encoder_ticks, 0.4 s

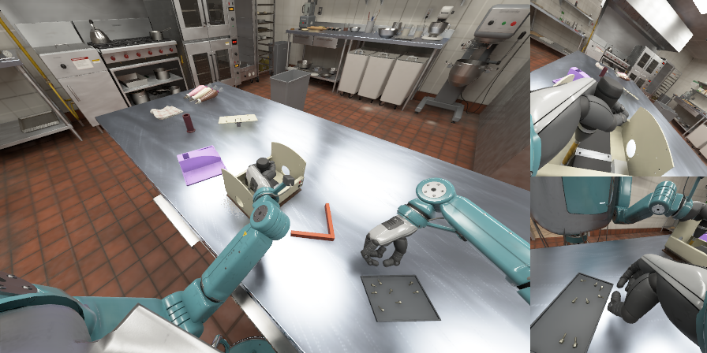R joints 68 31 -63 68 105 -102 -63, 437 -188 38, -48 -15 -86, -31 95 0, 3, tips 18 34 107, 18 60 108, 6 43 74. L joints 18 -3 -27 113 -62 -67 130, 583 166 155, 96 -15 -25, -17 -98 -5, 0, tips 15 -44 122, 21 -47 125, 5 -42 122. Torso joints 230. Base. Head 21 45. Camera 177 30 527, 66 26 -70, 36 -93 0
2822,2404,1330,2823,3246,884,1330,3,18,34,107,18,60,108,6,43,74,2247,2017,1737,3334,1338,1287,3532,0,15,-44,122,21,-47,125,5,-42,122,230,0,0,2048,2289,2556

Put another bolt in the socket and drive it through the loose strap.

2822,2405,1330,2824,3246,884,1330,3,18,34,107,18,60,108,6,43,74,2265,2033,1720,3363,1359,1249,3510,0,28,-74,104,17,-13,101,5,-35,117,230,0,0,2048,2288,2556
